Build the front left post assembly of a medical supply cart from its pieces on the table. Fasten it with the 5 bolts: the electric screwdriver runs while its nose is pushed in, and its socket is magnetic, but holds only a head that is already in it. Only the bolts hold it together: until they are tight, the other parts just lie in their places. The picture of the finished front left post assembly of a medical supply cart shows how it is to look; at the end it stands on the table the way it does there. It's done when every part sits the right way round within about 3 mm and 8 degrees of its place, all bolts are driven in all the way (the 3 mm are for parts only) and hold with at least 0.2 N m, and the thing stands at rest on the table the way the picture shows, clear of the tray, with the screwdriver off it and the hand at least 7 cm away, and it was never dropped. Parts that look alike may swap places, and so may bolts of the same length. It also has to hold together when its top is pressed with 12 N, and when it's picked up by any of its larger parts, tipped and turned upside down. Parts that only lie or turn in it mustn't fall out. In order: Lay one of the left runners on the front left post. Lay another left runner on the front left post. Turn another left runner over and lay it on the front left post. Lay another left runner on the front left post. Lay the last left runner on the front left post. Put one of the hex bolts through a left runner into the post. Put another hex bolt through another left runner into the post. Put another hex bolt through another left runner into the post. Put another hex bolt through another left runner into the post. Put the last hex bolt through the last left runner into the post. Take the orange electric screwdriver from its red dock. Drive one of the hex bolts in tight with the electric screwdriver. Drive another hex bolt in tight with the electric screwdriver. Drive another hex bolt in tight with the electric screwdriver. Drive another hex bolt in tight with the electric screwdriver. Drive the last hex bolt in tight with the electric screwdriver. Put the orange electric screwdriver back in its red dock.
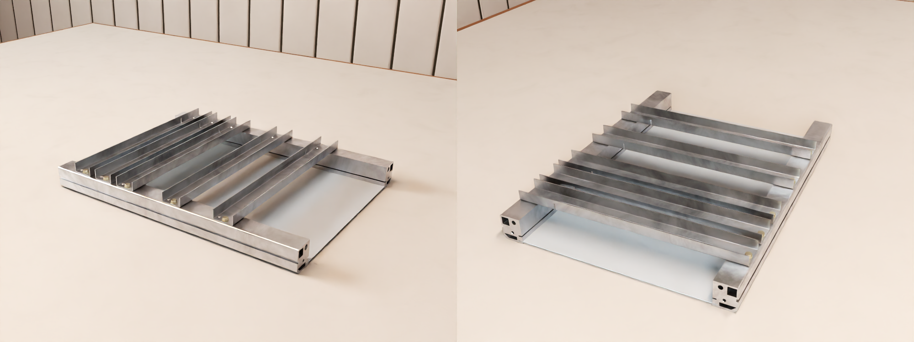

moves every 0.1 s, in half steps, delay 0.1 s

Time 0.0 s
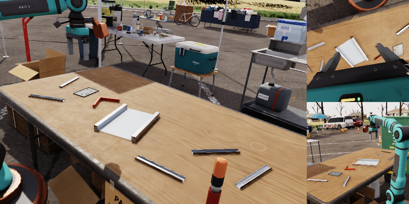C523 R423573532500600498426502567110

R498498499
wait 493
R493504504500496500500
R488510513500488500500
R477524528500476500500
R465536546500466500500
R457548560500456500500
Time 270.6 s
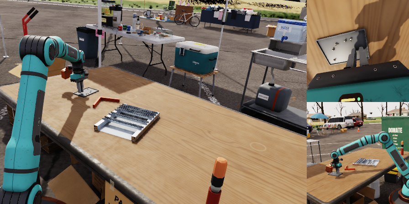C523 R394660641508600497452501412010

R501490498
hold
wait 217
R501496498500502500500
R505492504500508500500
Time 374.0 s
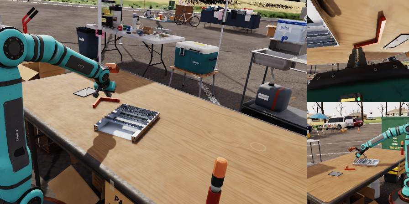C523 R450644593514576563402501521006

R567490416531530488500
R549508433524524490500
R533530452517516493500
R521544473510510495500
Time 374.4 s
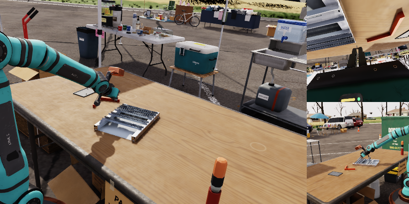C523 R459643581528564571407501536006

R510544486
R504530493
R501516496
hold
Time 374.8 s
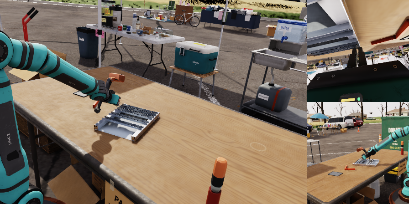C523 R461649578531561572408501539006

hold
hold
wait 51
R498502499
R501512498
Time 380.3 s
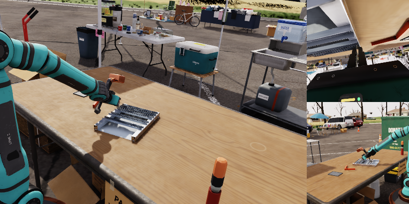C523 R461650578531561572408501539006

R500518500
R500522500
R500518500
R499512502
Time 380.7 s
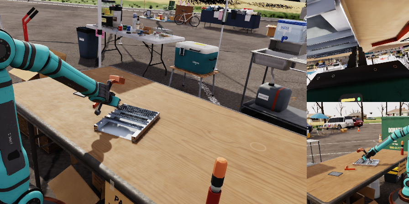C523 R461653578531561572408501539006

R501504502500500500500
R501502504
R499502502
hold
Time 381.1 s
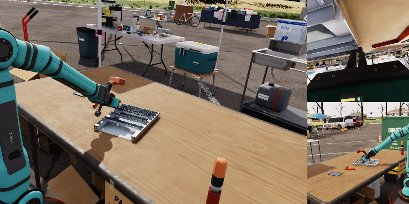C523 R462654579531562572408501539006

R500500500
hold
hold
hold
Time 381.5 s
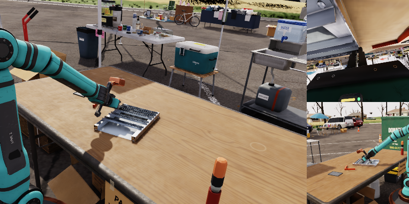C523 R462655579531562572408501539006

hold
hold
hold
hold
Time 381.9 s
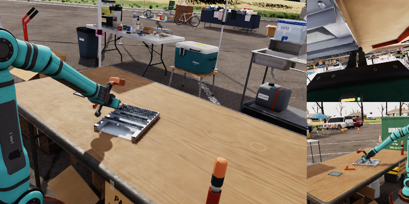C523 R462655579531562572408501539006

R499496502500500500514
R499496502500500500505
hold
hold
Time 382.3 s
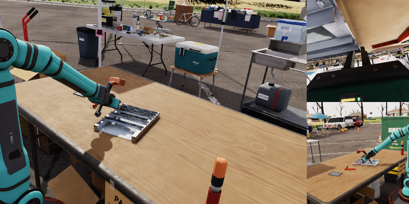C523 R462655579531562572408501539011

R499496498
hold
hold
hold
